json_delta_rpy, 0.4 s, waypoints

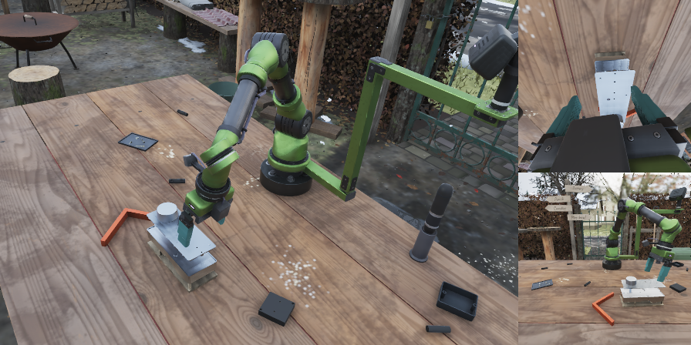R 417 179 137, 4 -23 -97, 98 19 0, 93. Camera 759 763 756, -53 -63 -56, -79 60 7

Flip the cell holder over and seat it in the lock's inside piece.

{"arm": {"position": {"x": -56.0, "y": 137.5, "z": -22.4}, "rotation": {"roll": -20.6, "pitch": -4.0, "yaw": 9.3}, "grip": 0.86}}
